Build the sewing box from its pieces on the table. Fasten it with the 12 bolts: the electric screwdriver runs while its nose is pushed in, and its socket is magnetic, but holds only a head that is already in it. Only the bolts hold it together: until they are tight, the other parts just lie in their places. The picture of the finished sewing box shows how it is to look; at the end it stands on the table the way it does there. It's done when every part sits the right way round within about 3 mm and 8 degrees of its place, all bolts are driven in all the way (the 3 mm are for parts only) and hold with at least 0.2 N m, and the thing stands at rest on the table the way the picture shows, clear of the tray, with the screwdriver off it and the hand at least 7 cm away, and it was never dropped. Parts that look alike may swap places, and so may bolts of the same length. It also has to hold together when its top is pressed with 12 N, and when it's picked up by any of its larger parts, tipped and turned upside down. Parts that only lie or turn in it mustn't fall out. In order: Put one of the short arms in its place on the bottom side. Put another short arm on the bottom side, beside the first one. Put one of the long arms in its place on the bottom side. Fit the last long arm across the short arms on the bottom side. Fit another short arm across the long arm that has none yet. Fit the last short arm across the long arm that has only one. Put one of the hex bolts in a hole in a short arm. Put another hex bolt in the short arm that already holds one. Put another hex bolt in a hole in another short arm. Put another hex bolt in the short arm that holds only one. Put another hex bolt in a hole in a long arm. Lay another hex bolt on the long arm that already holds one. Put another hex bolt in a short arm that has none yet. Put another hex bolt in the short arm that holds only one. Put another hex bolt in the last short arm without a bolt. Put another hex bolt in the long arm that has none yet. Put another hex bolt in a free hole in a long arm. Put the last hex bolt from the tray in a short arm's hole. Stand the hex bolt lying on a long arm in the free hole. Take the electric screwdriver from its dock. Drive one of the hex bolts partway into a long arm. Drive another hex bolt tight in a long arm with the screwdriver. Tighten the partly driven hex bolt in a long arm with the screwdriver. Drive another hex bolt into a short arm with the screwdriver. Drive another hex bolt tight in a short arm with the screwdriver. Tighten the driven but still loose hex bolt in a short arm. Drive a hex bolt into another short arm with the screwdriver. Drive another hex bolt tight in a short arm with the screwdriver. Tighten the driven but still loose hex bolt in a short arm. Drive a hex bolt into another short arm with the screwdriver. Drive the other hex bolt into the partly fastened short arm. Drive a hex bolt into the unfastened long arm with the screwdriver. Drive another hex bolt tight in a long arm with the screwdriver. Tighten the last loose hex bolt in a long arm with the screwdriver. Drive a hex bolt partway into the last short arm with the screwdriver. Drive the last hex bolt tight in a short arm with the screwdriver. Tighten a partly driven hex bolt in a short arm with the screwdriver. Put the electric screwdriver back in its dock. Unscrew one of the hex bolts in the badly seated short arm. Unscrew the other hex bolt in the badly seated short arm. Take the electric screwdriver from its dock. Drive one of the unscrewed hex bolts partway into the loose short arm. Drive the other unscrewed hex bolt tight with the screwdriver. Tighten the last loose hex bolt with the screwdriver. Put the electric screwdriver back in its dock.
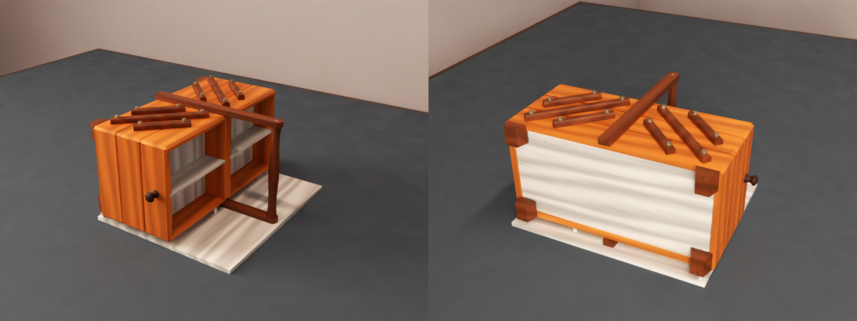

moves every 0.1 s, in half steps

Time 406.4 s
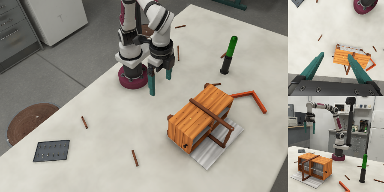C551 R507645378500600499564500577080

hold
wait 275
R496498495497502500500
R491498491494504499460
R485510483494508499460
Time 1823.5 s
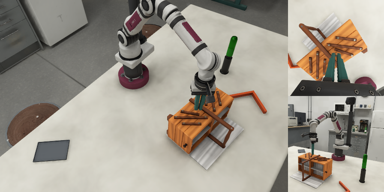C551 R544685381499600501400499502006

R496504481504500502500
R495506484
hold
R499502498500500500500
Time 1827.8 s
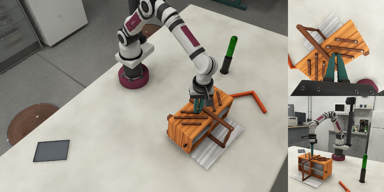C551 R544688380502600502400502501006

R502500506
hold
R501502502
R500504500
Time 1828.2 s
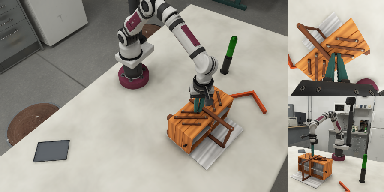C551 R544688380502600502400502501006

hold
hold
hold
hold
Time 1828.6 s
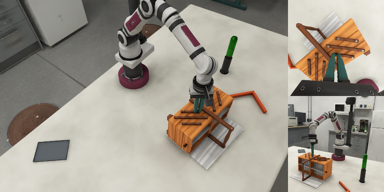C551 R544688380502600502400502501006

hold
hold
hold
hold
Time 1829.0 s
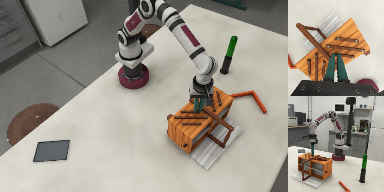C551 R544688380502600502400502501006

hold
hold
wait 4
R500500503503500500500
R500500503506500501500
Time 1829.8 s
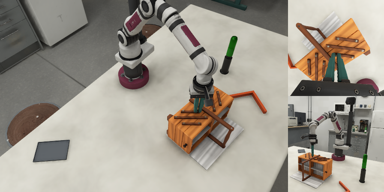C551 R544688381502600502400502501006

hold
hold
hold
hold
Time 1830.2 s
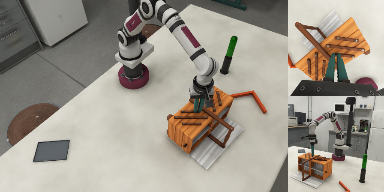C551 R544688381501600504400501502006

hold
hold
hold
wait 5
R500500500500500500514
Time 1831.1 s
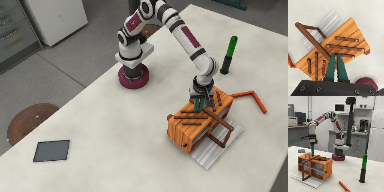C551 R544688381501600504400501502006

R500500500500500500504
hold
hold
hold
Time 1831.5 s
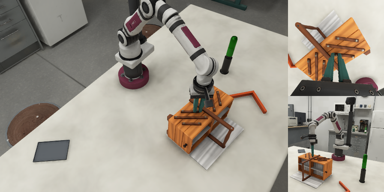C551 R544688381501600504400501502010

hold
hold
hold
hold
hold
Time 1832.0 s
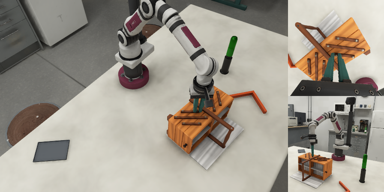C551 R544688381501600504400501502010

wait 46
R500498500
R500494500
R498486501
R500480503499500498540
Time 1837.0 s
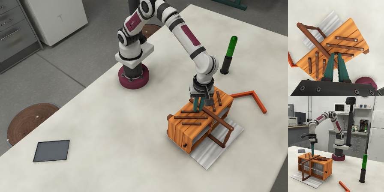C551 R544686381502600504400502502010

R509468506499502496540
R522456514500504493540
R538450525499506488540
R551448537501508484500
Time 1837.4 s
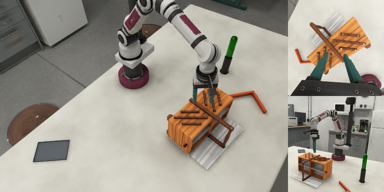C551 R550677385509600503400508505057

R565452552506510481500
R572458562510510480500
R574466572515510479500
R573472578518512480500
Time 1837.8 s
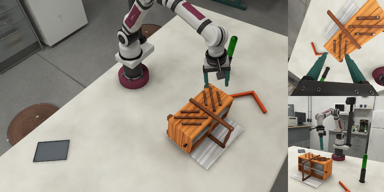C551 R565668399523597509403521514061

R570480580520512483500
R565482584521510485500
R562484586525508487500
R560488587526508488500
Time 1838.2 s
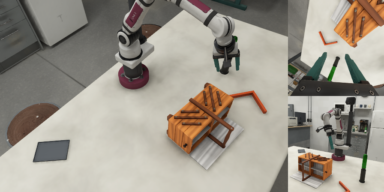C551 R579665416533592521407527525061

R556492591527508490500
R547496596528508495500
R542498596529508496500
R539502595532508499500
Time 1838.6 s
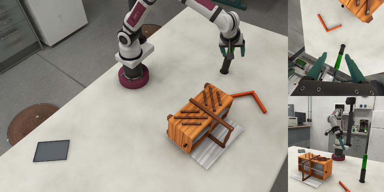C551 R588664437538585537410525536061

R536504597531508502500
R534508601531506505500
R529522598530506508500
R523534590528506512500
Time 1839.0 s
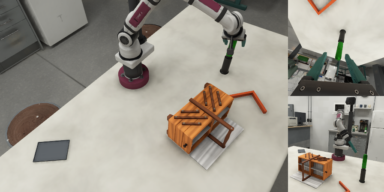C551 R595668458536578552411511544061

R512538571524504512500
R505538551517502510500
R502532530510502507500
R502522513505502504500
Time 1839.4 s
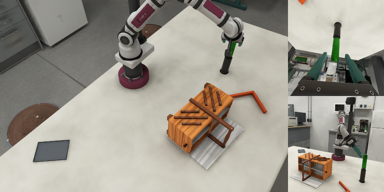C551 R596674467531574559411501546061

R502512503
R500504500
hold
hold
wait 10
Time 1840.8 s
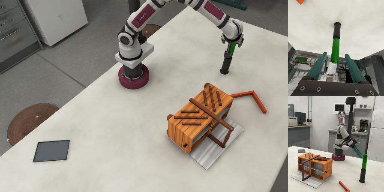C551 R596676467531574560412500547061

R502506503
R506518508
R509532513
R512546521
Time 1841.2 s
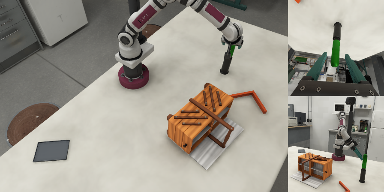C551 R598681470531574560411500546061

R516554525
R517556527
R515550524500500500494
R514540519
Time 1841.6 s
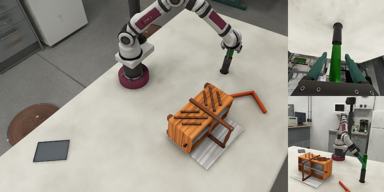C551 R601692475531574560411500546056

R512534516
R509532513
R507528513
R503520510
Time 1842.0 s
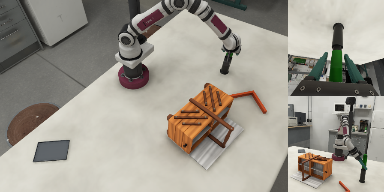C551 R603698478531574560411500546055

R500512507
hold
hold
R500500497500500500460
R499500498500500500460
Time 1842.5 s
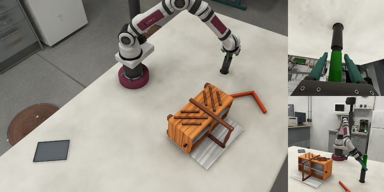C551 R603699479531574560411500546055

R500500500500500500460
R500500500500500500460
R500500500500500500460
hold
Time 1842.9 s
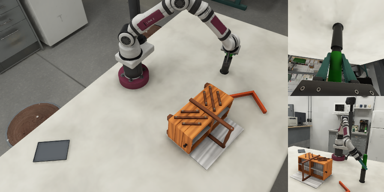C551 R603699479531574560411500546032

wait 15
R500496500
R500488500
R500474500
R498458501
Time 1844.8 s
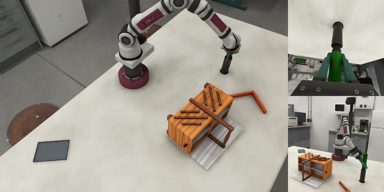C551 R603696479531574560411500546032

R498444501
R498436501
R500430500
R503424500
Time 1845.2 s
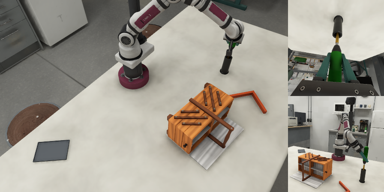C551 R603682479531574559412500547032

R504422495502502499500
R500424483499504496500
R497426468498508494500
R495432449498514494500
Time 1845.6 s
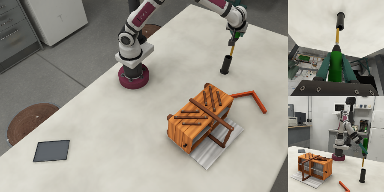C551 R603668475535574558413503550032

R493442429498518494500
R488450415498524494500
R482456407498528494500
R477462403498530497500
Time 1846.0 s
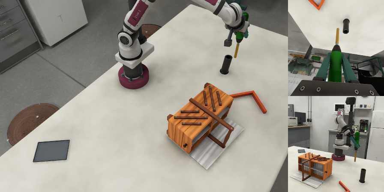C551 R599655455550572549425507566032

R472468399498530497500
R467474400499530498500
R463478401497530500500
R460480400497532500500
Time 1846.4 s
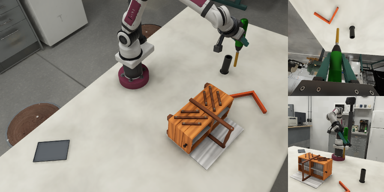C551 R592650434560571536441509581032

R456484398498532501500
R453486401498532501500
R448488404500532500500
R442490406500534500500
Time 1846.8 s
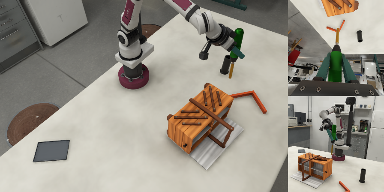C551 R581646414567571521462509592032

R439494408500534500500
R434496415500534503500
R426498418501534502500
R421504419502534503500
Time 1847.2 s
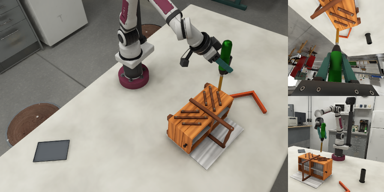C551 R567645396571571504486508599032

R422514423505532504500
R426526432506530505500
R435534444506526505500
R450536462506520505500
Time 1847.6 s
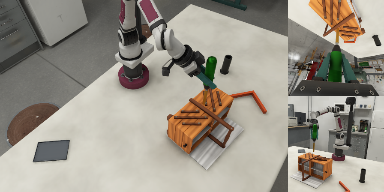C551 R552651383568573494506503600032

R465536476508514504500
R482530488505508504500
R493518497
R498508501
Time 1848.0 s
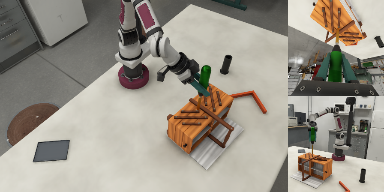C551 R549656381567574493511500599032

hold
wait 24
R498500501
R498506501
R500510503502500499500
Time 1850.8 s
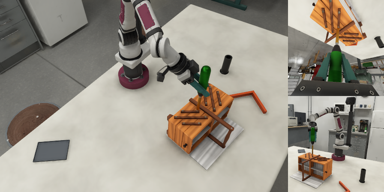C551 R549657381567574493511500599032

R500510503
R498506501
R498504501
R500504500
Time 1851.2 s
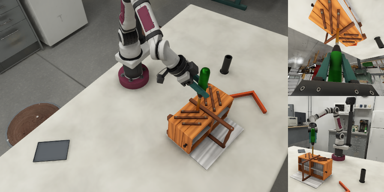C551 R549659381567574493511500599032

R503502500
hold
R501500502
hold
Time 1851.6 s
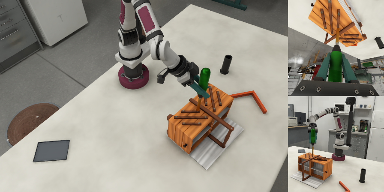C551 R549659381567574493511500599032

hold
hold
hold
hold
